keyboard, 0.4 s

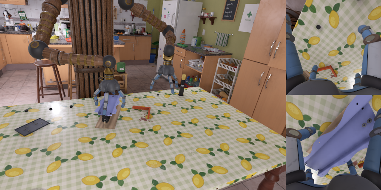R -184 553 1029, 0 100 0, 100 0 -4, 150, tips 0 -85 179, 146 0 157, 0 85 179, -147 0 157. L 201 511 1294, -1 100 1, 95 0 31, 195, tips 0 110 179, 145 0 158, 0 -110 179, -146 0 158. Base. Camera 1394, 3 42 91, 100 -6 0

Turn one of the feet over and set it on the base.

R> r30 x1 L> a3 f8 w12 x7 thumb 0 -6 0 middle 0 6 0
